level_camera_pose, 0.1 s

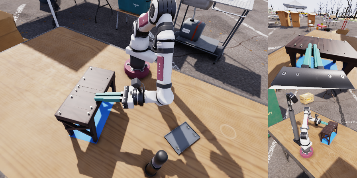R -108 419 312, -98 17 7, 8 2 100, 6. Camera 619, 5 76 65, 100 -7 0
R473605328402517507508502600006

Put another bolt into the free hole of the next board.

R473605328402517507508502600020
